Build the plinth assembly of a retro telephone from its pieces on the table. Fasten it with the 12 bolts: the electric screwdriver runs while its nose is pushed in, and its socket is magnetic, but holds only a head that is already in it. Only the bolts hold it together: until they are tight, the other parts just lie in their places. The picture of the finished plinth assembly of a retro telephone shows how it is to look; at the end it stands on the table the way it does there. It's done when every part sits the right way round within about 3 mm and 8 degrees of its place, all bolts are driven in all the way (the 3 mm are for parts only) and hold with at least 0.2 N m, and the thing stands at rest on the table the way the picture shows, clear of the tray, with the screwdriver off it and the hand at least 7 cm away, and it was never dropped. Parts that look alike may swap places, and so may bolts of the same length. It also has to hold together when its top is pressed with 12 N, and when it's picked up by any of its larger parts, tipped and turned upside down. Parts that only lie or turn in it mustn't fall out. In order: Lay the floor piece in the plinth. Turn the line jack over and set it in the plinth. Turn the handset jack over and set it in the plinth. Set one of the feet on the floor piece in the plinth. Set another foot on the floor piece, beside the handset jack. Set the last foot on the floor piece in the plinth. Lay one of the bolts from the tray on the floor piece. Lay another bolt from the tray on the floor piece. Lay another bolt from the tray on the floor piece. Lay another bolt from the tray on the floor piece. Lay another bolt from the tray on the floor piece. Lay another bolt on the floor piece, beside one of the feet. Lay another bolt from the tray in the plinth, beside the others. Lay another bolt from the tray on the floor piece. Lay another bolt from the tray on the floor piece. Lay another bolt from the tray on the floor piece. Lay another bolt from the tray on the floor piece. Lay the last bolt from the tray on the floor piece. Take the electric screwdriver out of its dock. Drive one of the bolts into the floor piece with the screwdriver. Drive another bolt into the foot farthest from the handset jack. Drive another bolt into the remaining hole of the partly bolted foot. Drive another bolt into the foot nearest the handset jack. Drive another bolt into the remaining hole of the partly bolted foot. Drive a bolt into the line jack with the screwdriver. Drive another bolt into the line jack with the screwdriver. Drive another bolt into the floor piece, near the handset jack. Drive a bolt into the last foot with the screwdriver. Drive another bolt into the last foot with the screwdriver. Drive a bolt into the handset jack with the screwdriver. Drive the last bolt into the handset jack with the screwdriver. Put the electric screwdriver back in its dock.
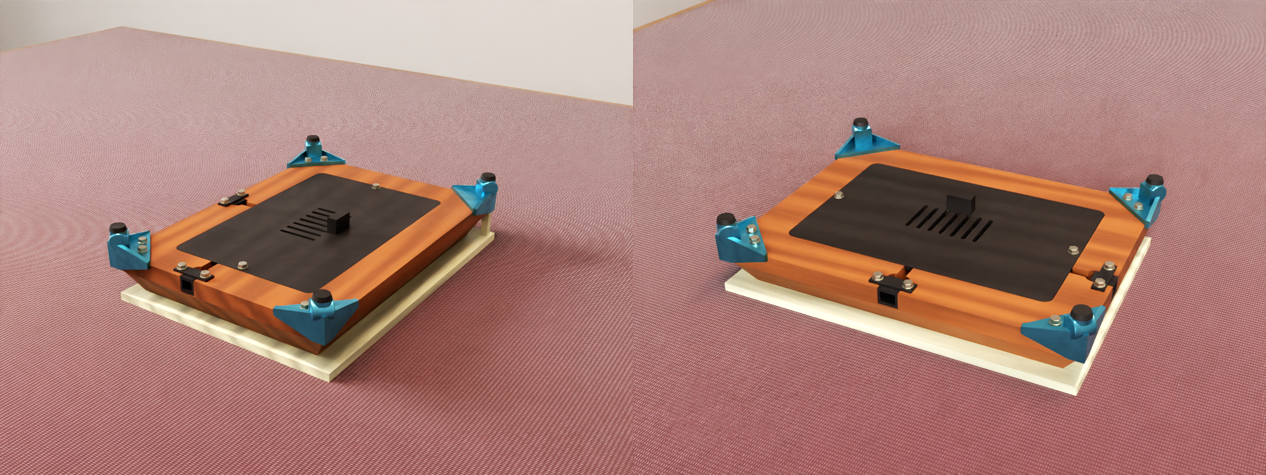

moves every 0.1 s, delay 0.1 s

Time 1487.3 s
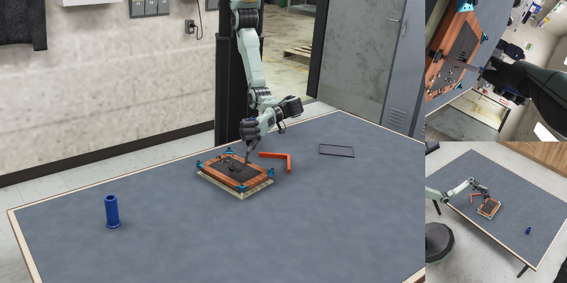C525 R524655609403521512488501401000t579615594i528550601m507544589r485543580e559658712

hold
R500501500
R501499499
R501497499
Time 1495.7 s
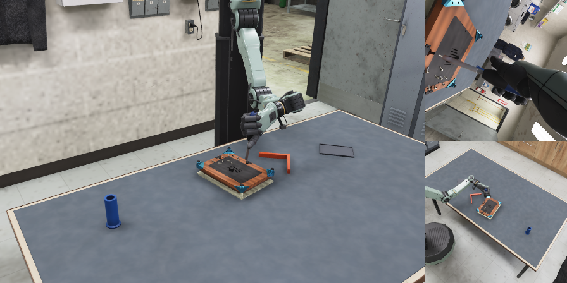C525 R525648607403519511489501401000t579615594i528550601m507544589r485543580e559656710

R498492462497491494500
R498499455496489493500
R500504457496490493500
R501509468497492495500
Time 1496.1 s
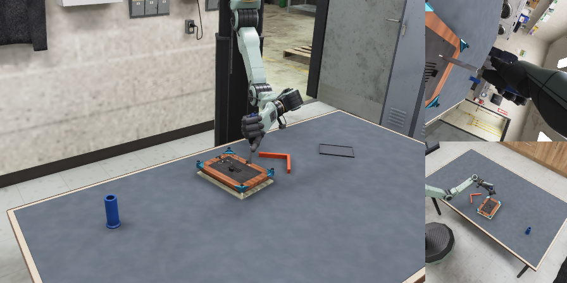C525 R525647590404527498501497400000t579615594i528550601m507544589r485543580e558650702

R501510480498494496500
R501507491
R500501497
hold
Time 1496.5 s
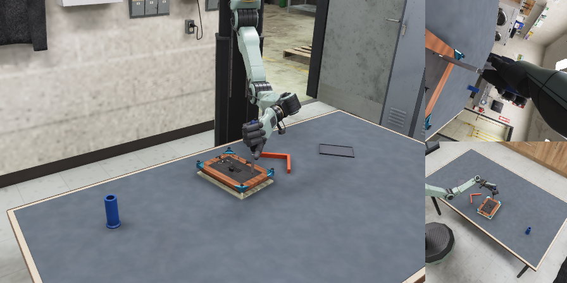C525 R525650582405530492507494400000t579615594i528550601m507544589r485543580e557646698

hold
hold
hold
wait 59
R499502501
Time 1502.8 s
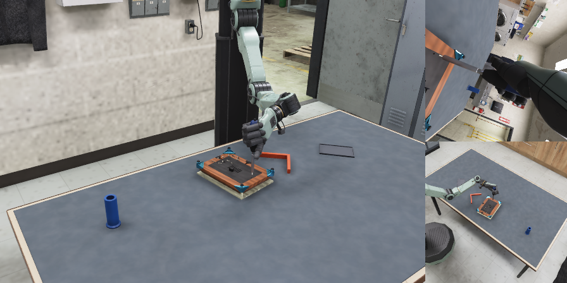C525 R525650582405531491507494400000t579615594i528550601m507544589r485543580e557647699

R499505501
R499506500
R499505500
hold
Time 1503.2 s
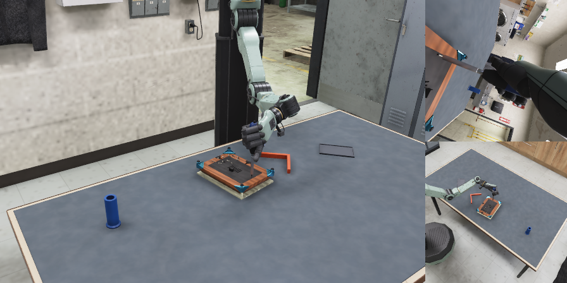C525 R525653582405531491507494400000t579615594i528550601m507544589r485543580e557647699

hold
hold
R500499500
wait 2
R500500500
R500501500
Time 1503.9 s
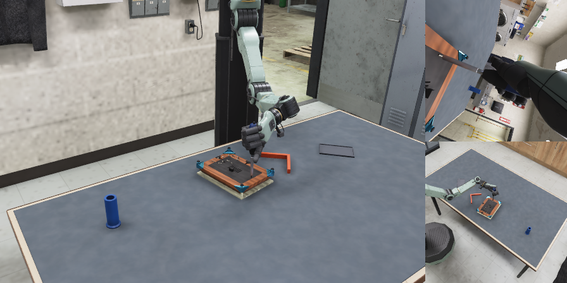C525 R525653582405531491507494400000t579615594i528550601m507544589r485543580e557647699

R500502500
hold
R500501501
hold
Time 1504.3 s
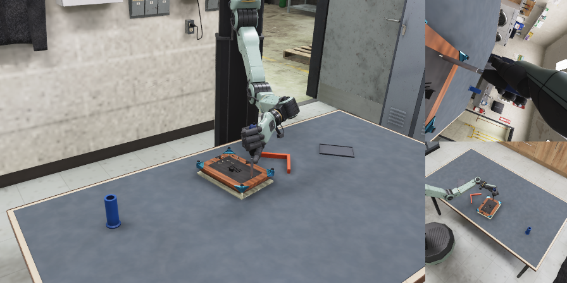C525 R524654582405531491507494400000t579615594i528550601m507544589r485543580e557647699

hold
hold
hold
hold
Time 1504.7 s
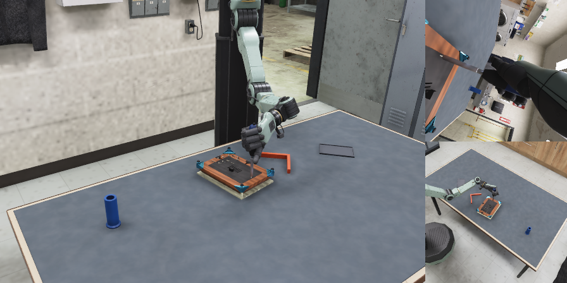C525 R524654582405531491507494400000t579615594i528550601m507544589r485543580e557648699

R501499500
R501500499
R500501500
R500501500r499502495
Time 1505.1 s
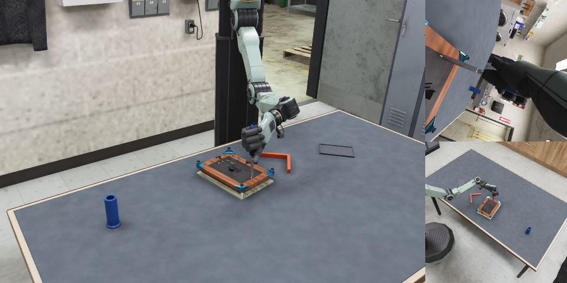C525 R525654582405531491507494400000t579615594i528550601m507544589r485543580e557647699

R500502500
R500502500
R500503501
R500504500
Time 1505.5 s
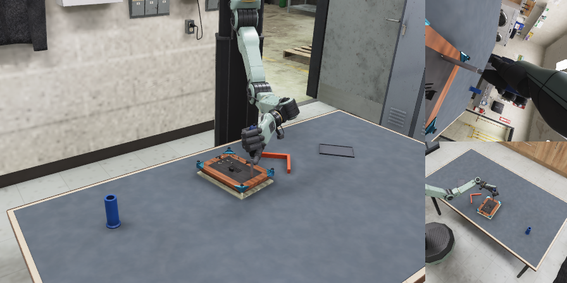C525 R525655582405531491507494400000t579615594i528550601m507543589r485543579e557647699

R500505500r500502495
R500505500m500502492
hold
hold
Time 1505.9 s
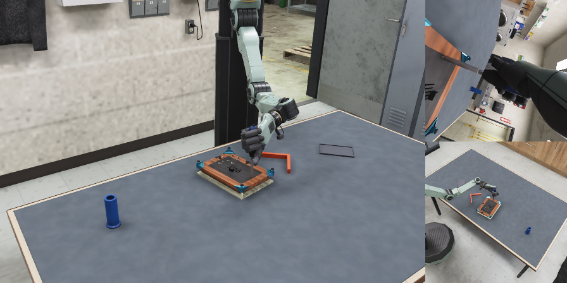C525 R524656582405531491507494400000t579615594i528550601m507543589r485543579e556647699

R501504500i501500491m500502492r500502495
hold
hold
Ri500500491m500502491r500502495
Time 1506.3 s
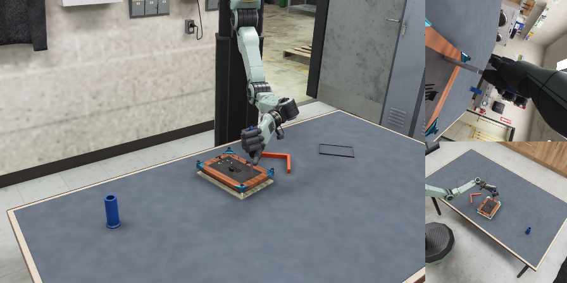C525 R524656582406532491507494400000t579615594i528550601m507543588r485542579e556648699

R500504499
hold
R501504500r500502495
Ri501500491
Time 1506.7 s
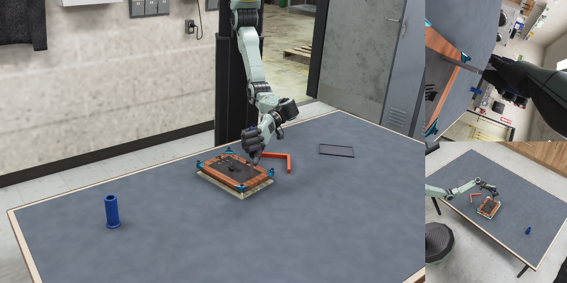C525 R524656581406532491507494400000t579615594i528549601m507542588r485542578e556647699

R501504500
Rr500502495
hold
R500504500
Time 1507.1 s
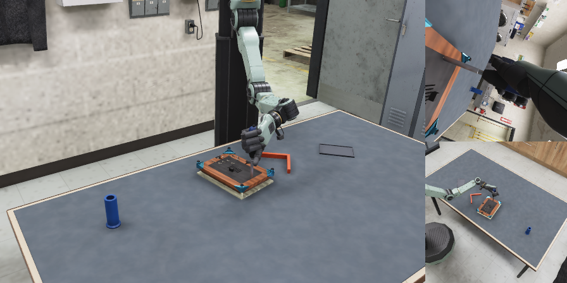C525 R524656582406532491507494400000t579615594i528549601m507542588r485542578e556647699

hold
R501504500r500502495
hold
hold
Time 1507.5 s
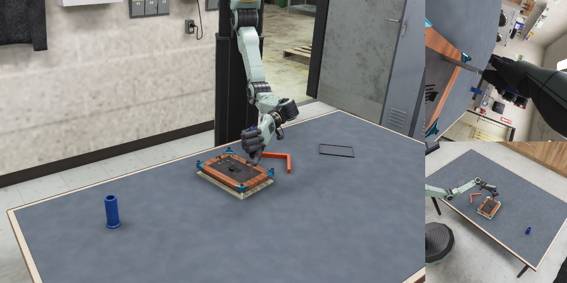C525 R524656582406532491507494400000t579615594i528549601m507542588r485542578e556647699

hold
R500504500
hold
hold
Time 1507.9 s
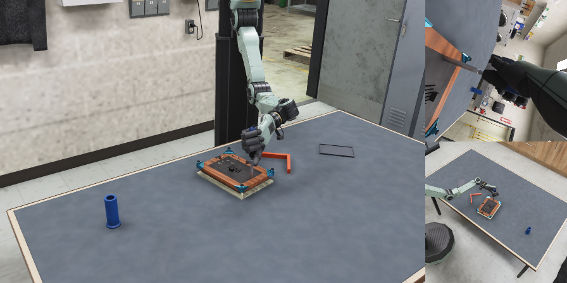C525 R524657582406532491507494400000t579615594i528549601m507542588r485542578e556647699

hold
R501504500
hold
hold
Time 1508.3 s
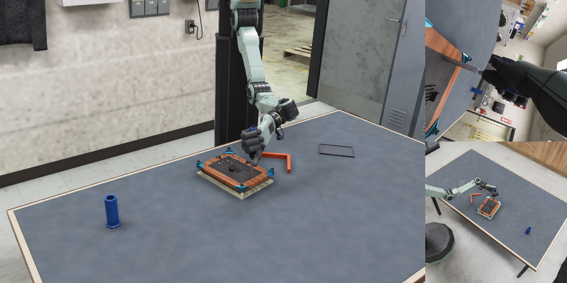C525 R524657582406532491507494400000t579615594i528549601m507542588r485542578e556647699

hold
Rr500502494
hold
hold
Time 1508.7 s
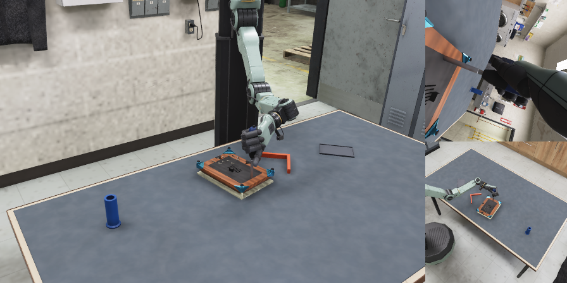C525 R524657582406532491508494400000t579615594i528549601m507542587r485542578e556648699

R500504500500500501500i500500491
hold
hold
R500503500m500503491
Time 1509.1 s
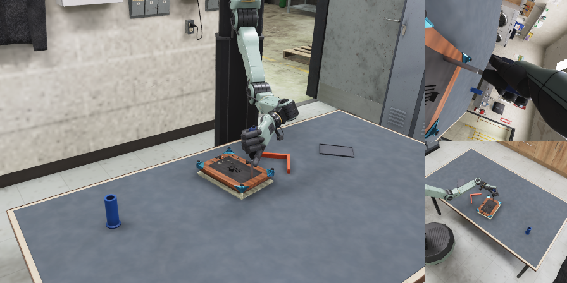C525 R525657582406532491508494400000t579615594i528548600m507542587r485542578e556648699

hold
Ri501500491
hold
hold
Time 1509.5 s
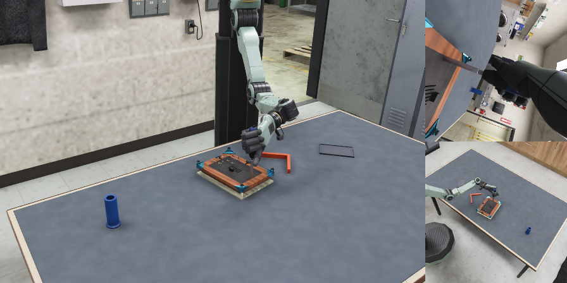C525 R524657581406532491508494400000t579615594i528548600m507542587r485541577e556648699

hold
hold
hold
hold
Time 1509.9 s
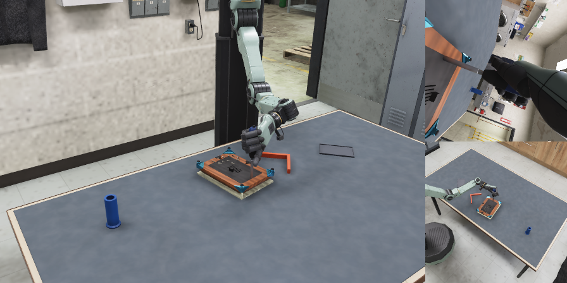C525 R524657581406532491508494400000t579615594i528548600m507542587r485541577e556648699

hold
hold
hold
hold
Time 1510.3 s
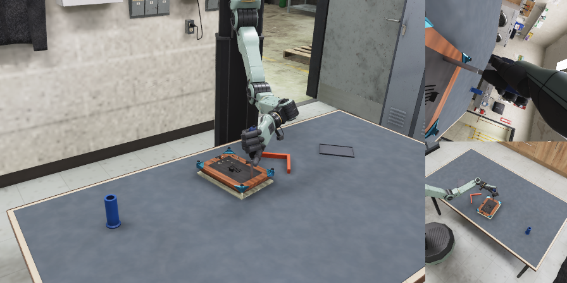C525 R524657581406532491508494400000t579615594i528548600m507542587r485541577e556648699

hold
hold
hold
hold
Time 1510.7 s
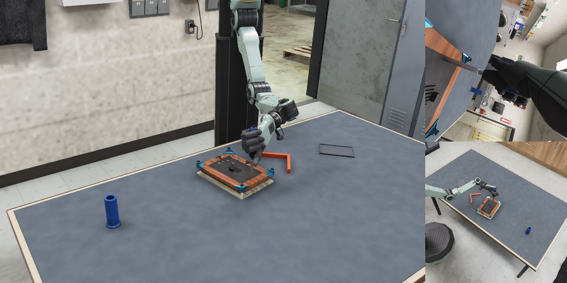C525 R524657581406532491508494400000t579615594i528548600m507542587r485541577e556648699

hold
hold
hold
hold
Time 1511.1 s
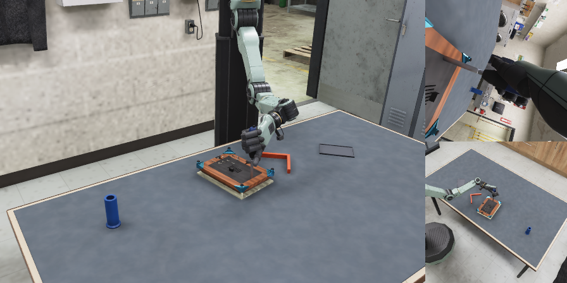C525 R524657581406532491508494400000t579615594i528548600m507542587r485541577e556648699

hold
hold
hold
hold
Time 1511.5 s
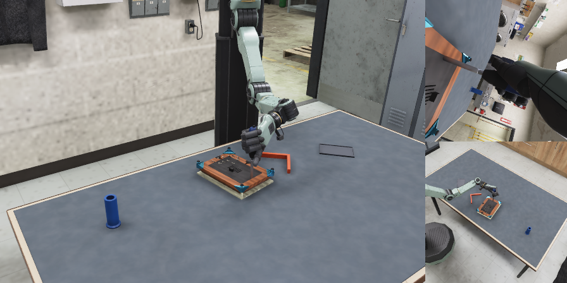C525 R524657581406532491508494400000t579615594i528548600m507542587r485541577e556648699

hold
hold
hold
hold
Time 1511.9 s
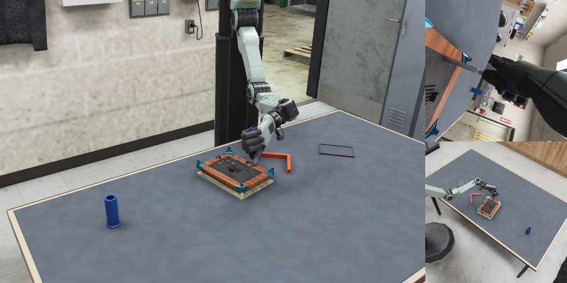C525 R524657581406532491508494400000t579615594i528548600m507542587r485541577e556648699

R500502500
R501501500
R501499500
R501499501
